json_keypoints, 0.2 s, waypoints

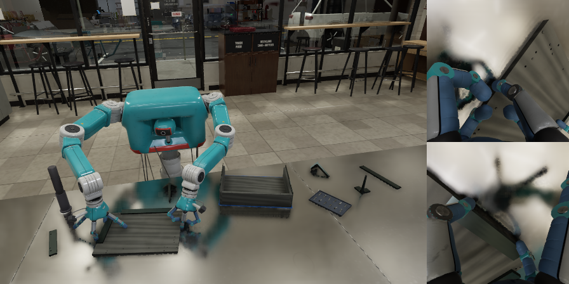R 604 -296 18, 0 -4 -100, -99 17 0, 82, tips 0 -47 123, 96 0 108, 0 48 123, -96 0 108. L 658 16 14, 31 -31 -90, 92 -16 37, 4, tips 0 -2 122, 19 0 91, 0 -19 91, -19 0 91. Base. Camera 1491 4 793, -88 16 -45, 19 98 -3
{"right": {"points": [604.6, -291.1, 138.1, 654.1, -304.7, 18.3, 553.9, -287.3, 18.1], "thumb": [0.0, -47.4, 123.1], "index": [96.5, 0.0, 108.4], "middle": [0.0, 47.6, 123.1], "ring": [-96.5, 0.0, 108.2]}, "left": {"points": [621.1, 53.1, 122.3, 669.0, 14.0, 18.8, 647.2, 17.9, 10.0], "thumb": [0.0, -2.1, 122.1], "index": [19.3, 0.0, 90.8], "middle": [0.0, -19.4, 91.0], "ring": [-19.3, 0.0, 90.7]}, "base": [0.0, 0.0, 0.000]}

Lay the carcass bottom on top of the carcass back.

{"right": {"points": [607.7, -275.0, 147.6, 658.5, -283.6, 27.6, 557.3, -266.1, 27.5], "thumb": [0.0, -50.4, 123.1], "index": [96.3, 0.0, 108.3], "middle": [0.0, 46.7, 122.6], "ring": [-96.7, 0.0, 107.9]}, "left": {"points": [615.9, 35.7, 131.2, 666.9, -8.7, 30.7, 637.0, -3.0, 18.3], "thumb": [0.0, 7.3, 126.8], "index": [19.7, 0.0, 91.6], "middle": [0.0, -19.8, 91.4], "ring": [-19.9, 0.0, 91.5]}, "base": [0.5, 0.0, 0.000]}
